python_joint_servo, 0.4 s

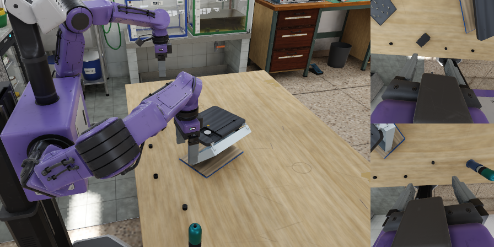R joints 139 39 58 109 -25 -97 79, 443 -141 263, 0 0 -100, 14 -99 0, 94. L joints 168 -13 -26 103 43 -86 -11, 443 343 328, 0 0 -100, -12 -99 0, 70. Torso joints 681. Base. Camera 292 -844 827, 17 82 -55, 98 -22 -1
right.servo_j([2.419, 0.674, 1.004, 1.907, -0.440, -1.699, 1.374])
right.gripper.move(0.094)
left.servo_j([2.940, -0.230, -0.449, 1.804, 0.746, -1.505, -0.188])
left.gripper.move(0.070)
torso.move(0.681)
base.move(0.000, 0.000, 0.000)

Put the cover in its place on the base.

right.servo_j([2.420, 0.673, 1.005, 1.906, -0.437, -1.701, 1.375])
left.servo_j([2.829, -0.127, -0.434, 1.990, 0.596, -1.094, -0.663])
